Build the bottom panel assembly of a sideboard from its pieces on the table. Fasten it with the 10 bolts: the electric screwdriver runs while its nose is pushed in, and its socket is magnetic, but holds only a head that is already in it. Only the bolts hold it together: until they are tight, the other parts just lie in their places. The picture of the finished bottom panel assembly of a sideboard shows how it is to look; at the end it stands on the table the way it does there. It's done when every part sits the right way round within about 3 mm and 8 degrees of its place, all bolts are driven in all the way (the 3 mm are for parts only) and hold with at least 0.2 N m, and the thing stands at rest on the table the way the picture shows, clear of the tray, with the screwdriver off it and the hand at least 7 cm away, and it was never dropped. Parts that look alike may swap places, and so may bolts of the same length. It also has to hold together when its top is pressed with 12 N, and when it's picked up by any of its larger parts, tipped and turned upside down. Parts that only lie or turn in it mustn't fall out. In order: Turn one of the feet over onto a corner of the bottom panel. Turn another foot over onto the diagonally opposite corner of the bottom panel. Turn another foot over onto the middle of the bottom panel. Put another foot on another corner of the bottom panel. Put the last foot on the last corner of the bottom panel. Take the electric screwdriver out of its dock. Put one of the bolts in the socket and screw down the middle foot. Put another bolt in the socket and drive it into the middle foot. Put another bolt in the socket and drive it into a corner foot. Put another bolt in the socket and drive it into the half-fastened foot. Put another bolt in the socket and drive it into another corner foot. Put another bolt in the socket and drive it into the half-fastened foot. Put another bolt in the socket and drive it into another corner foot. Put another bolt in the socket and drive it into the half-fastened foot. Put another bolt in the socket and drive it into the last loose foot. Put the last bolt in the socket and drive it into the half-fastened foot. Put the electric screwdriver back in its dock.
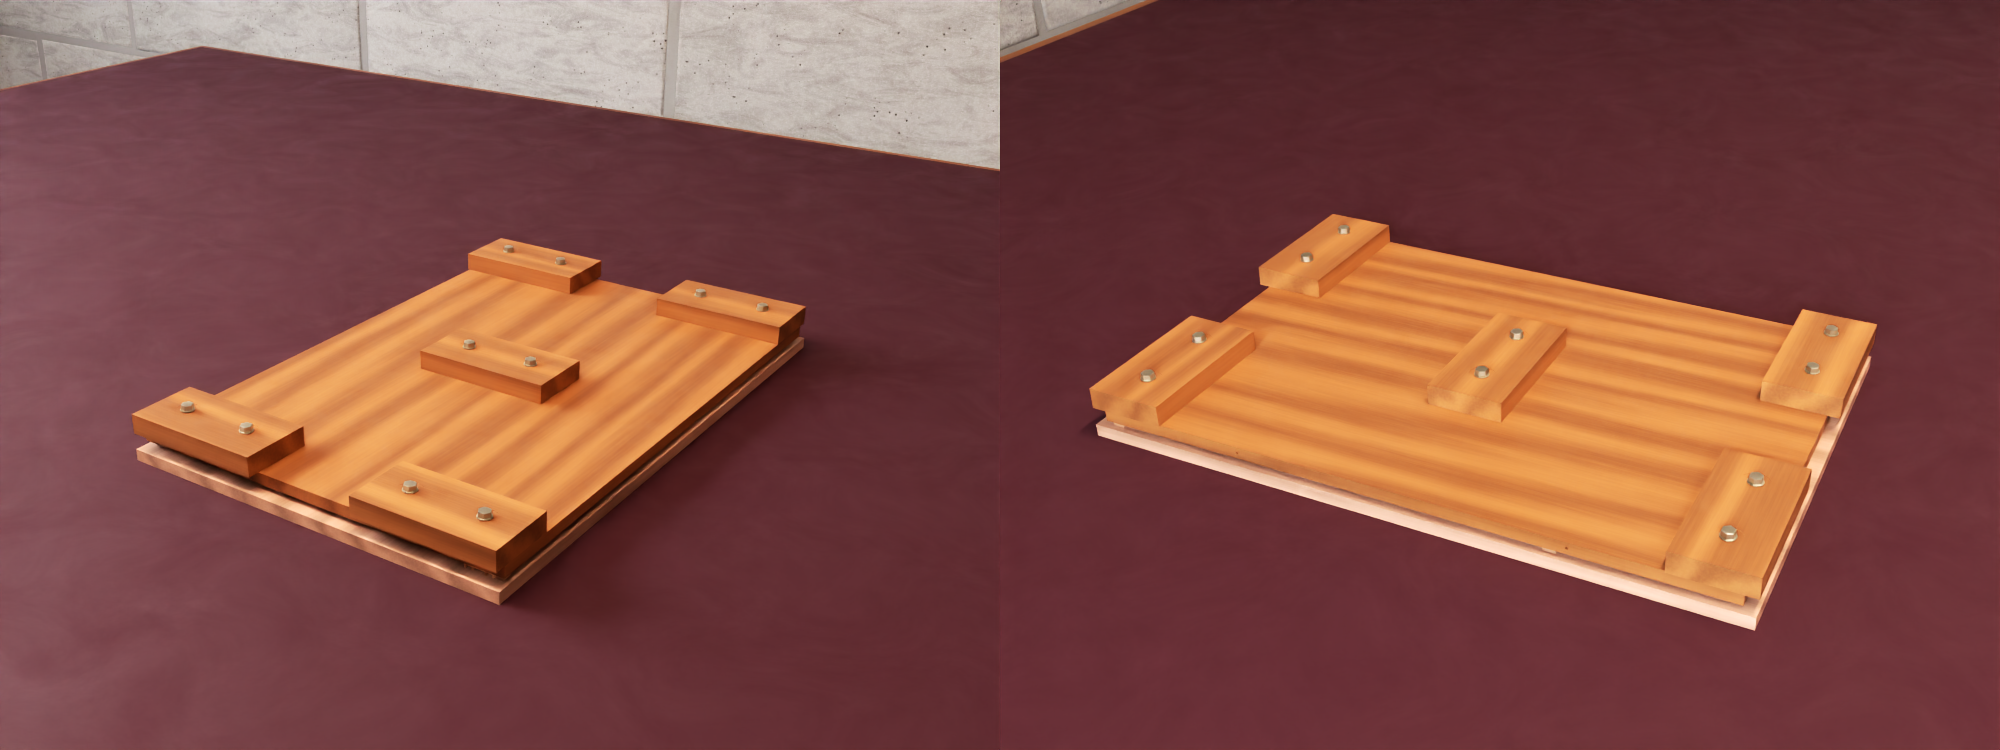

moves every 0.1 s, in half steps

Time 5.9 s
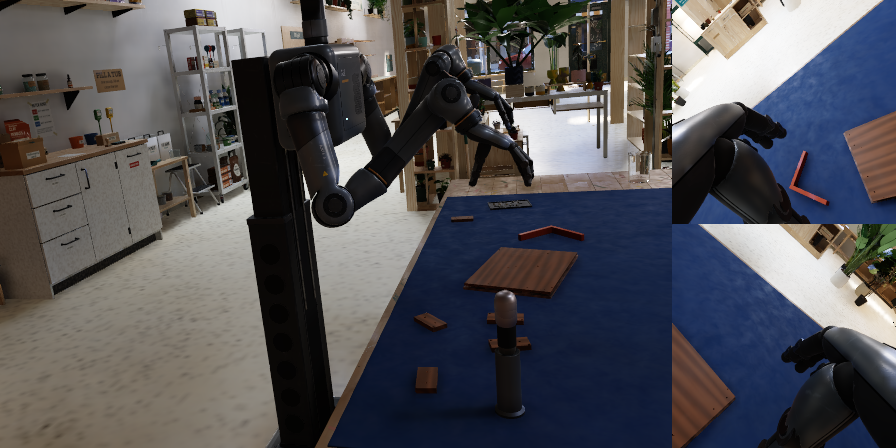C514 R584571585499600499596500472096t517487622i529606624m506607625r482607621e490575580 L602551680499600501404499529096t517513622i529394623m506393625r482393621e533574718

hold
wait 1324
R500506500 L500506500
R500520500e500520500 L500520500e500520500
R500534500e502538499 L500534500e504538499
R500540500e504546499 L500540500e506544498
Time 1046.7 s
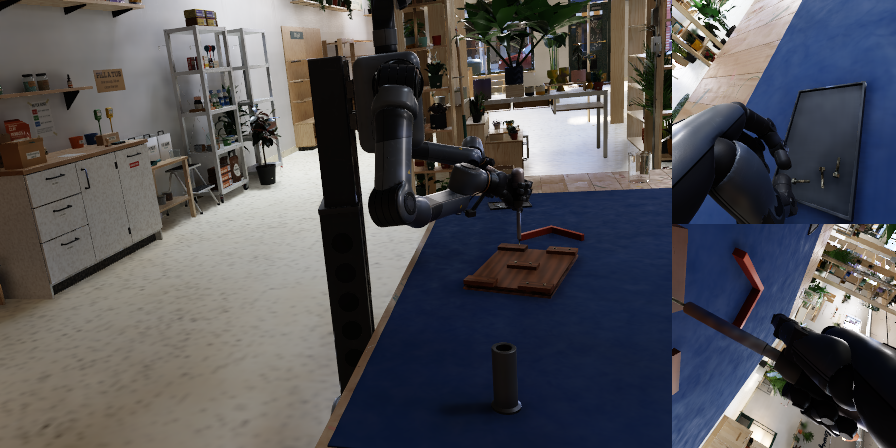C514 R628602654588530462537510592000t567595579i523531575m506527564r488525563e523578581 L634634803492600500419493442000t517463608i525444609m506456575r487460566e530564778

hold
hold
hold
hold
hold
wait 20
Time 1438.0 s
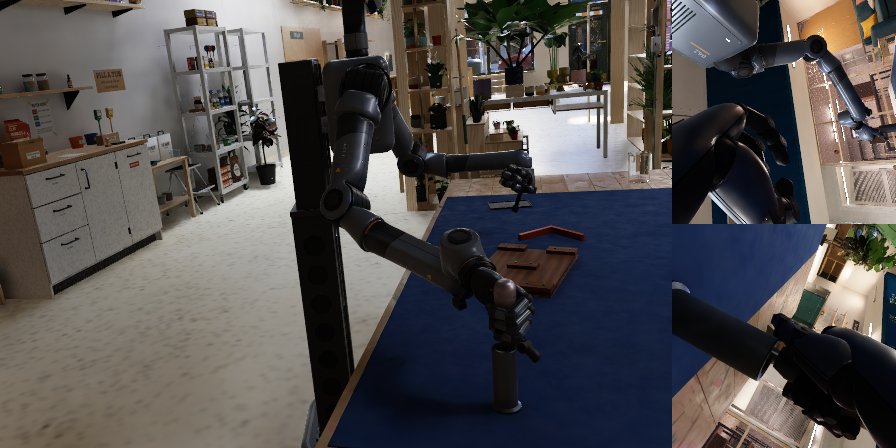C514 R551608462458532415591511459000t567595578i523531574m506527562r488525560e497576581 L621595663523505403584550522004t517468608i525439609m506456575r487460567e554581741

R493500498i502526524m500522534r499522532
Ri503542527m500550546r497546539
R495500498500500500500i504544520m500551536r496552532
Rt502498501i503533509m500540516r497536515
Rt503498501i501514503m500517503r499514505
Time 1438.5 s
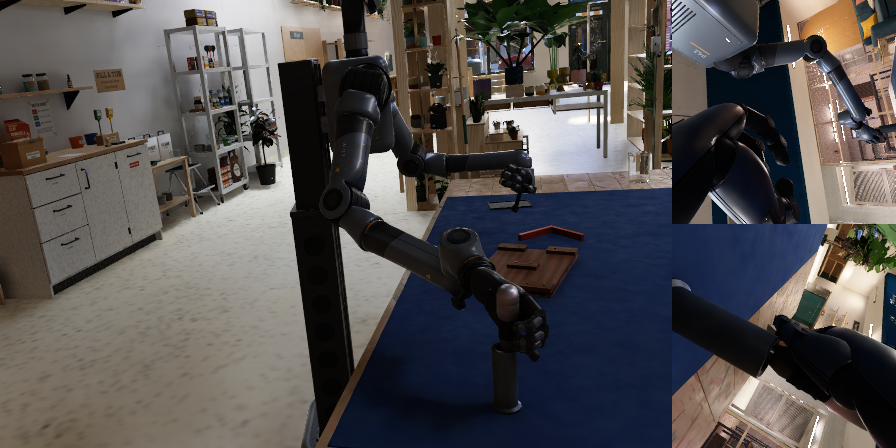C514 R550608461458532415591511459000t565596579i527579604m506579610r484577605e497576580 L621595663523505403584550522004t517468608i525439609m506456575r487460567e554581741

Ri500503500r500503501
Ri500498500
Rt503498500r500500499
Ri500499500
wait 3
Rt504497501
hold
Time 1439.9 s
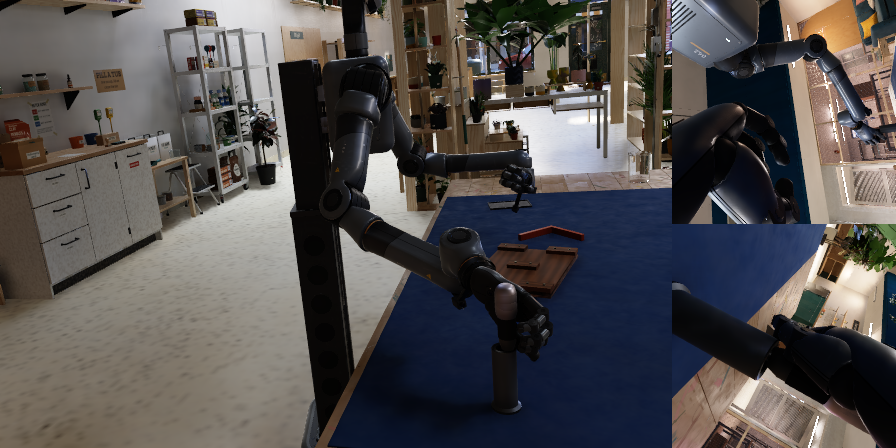C514 R550608463458532415590511459000t567595579i527581605m506585611r484579605e496576581 L621595663523505403584550522004t517468608i525439609m506456575r487460567e554581741

R508502527
R515498535t501499500
R523500545t497502500
R529500553
R534502560 L501500502
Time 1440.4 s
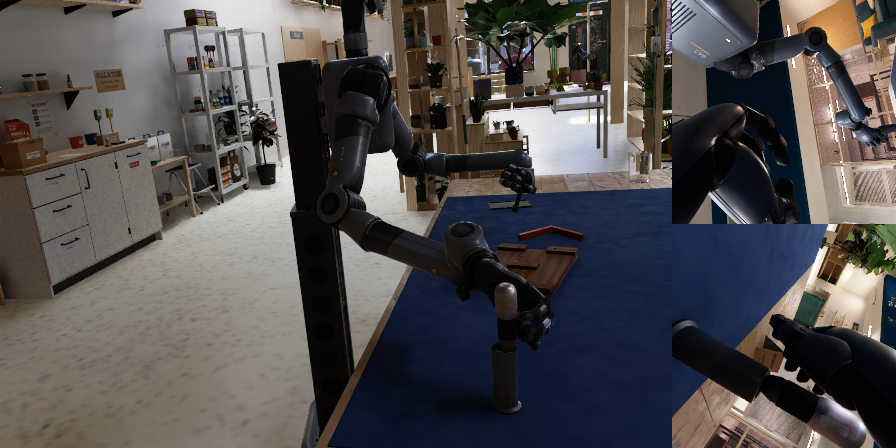C514 R555609474458531415591511459000t568594579i527581605m506585611r484579605e495579587 L621595662523505403584550522004t517468608i525439609m506456575r487460567e554581741

R532502561
R523500545
R514500527
R506500510
L499500498
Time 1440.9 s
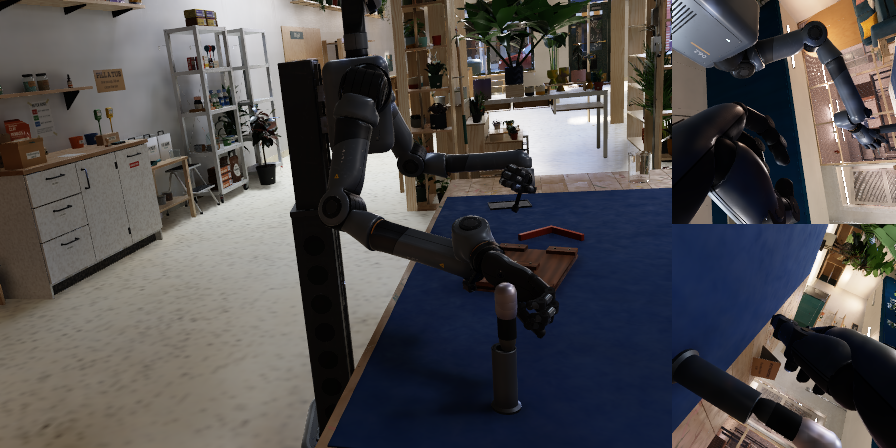C514 R560609483458531415591511459000t567595579i527581605m506585611r484579605e495581592 L621595663523505403584550522004t517468608i525439609m506456575r487460567e554581742

R499500498
hold
hold
hold
hold
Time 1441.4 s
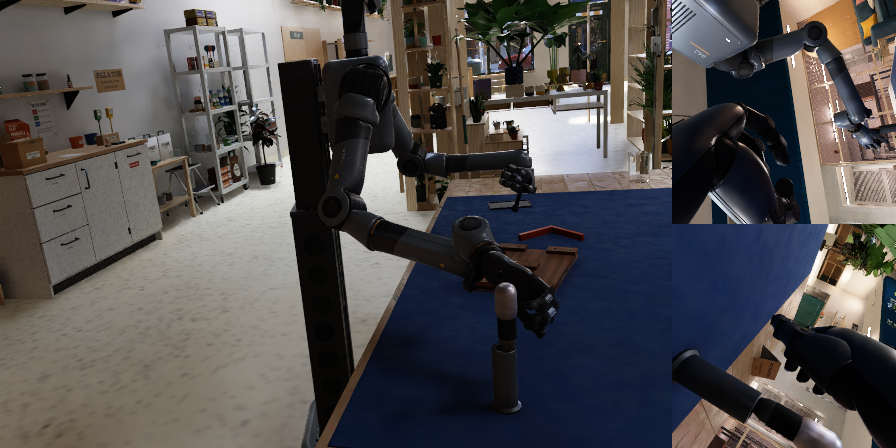C514 R560609483458531415591511459000t567595579i527581605m506585611r484579605e495581592 L621595663523505403584550522004t517468608i525439609m506456575r487460567e554581741

hold
hold
hold
hold
hold
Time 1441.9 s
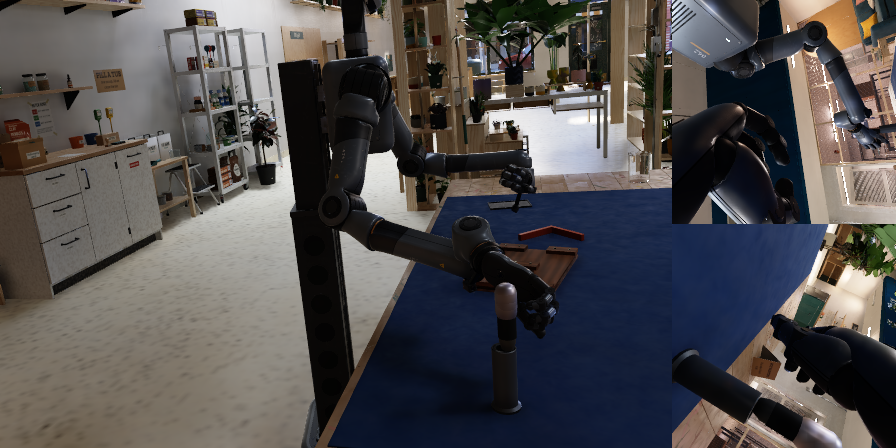C514 R560609483458531415591511459000t567595579i527581605m506585611r484579605e495581592 L621595663523505403584550522004t517468608i525439609m506456575r487460567e554581741

done
